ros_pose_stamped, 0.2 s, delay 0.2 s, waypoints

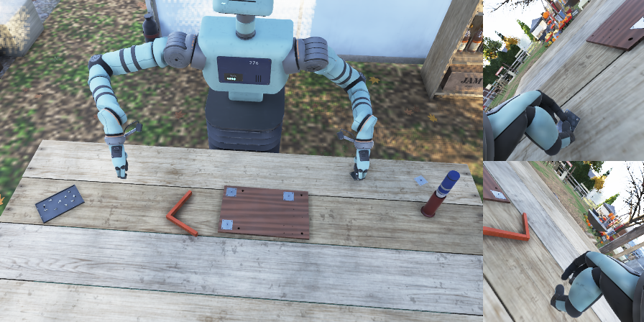R 451 -381 880, 0 0 -100, 99 16 0, 4, tips 15 27 90, 15 52 92, 6 37 62. L 325 438 795, 0 0 -100, -99 -17 0, 0, tips 15 -30 90, 16 -45 91, 6 -36 59. Base. Camera 1201 86 1905, -63 -6 -77, -9 100 0
right_pose: {position: {x: 0.4505, y: -0.3813, z: 0.8801}, orientation: {x: 0.648, y: 0.762, z: 0.002, w: 0.001}}
right_gripper: {position: 0.0045}
right_thumb: {thumb_x: 0.0146, thumb_y: 0.0271, thumb_z: 0.0904}
right_index: {index_x: 0.0149, index_y: 0.0517, index_z: 0.0917}
right_middle: {middle_x: 0.0055, middle_y: 0.0367, middle_z: 0.0620}
left_pose: {position: {x: 0.3254, y: 0.4381, z: 0.7945}, orientation: {x: -0.764, y: 0.646, z: 0.001, w: 0.002}}
left_gripper: {position: 0.0000}
left_thumb: {thumb_x: 0.0146, thumb_y: -0.0304, thumb_z: 0.0901}
left_index: {index_x: 0.0157, index_y: -0.0455, index_z: 0.0912}
left_middle: {middle_x: 0.0055, middle_y: -0.0365, middle_z: 0.0588}
base: {forward: 0.0000, left: 0.0000, turn_left: 0.000}

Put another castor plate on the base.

right_pose: {position: {x: 0.4510, y: -0.3807, z: 0.8796}, orientation: {x: 0.647, y: 0.763, z: 0.001, w: 0.000}}
right_thumb: {thumb_x: 0.0147, thumb_y: 0.0271, thumb_z: 0.0904}
right_index: {index_x: 0.0148, index_y: 0.0516, index_z: 0.0917}
right_middle: {middle_x: 0.0055, middle_y: 0.0367, middle_z: 0.0621}
left_pose: {position: {x: 0.3994, y: 0.3943, z: 0.8045}, orientation: {x: -0.694, y: 0.720, z: 0.003, w: 0.002}}
left_thumb: {thumb_x: 0.0147, thumb_y: -0.0308, thumb_z: 0.0896}
left_index: {index_x: 0.0161, index_y: -0.0449, index_z: 0.0915}
left_middle: {middle_x: 0.0054, middle_y: -0.0365, middle_z: 0.0587}
base: {forward: 0.0000, left: 0.0009, turn_left: -0.001}
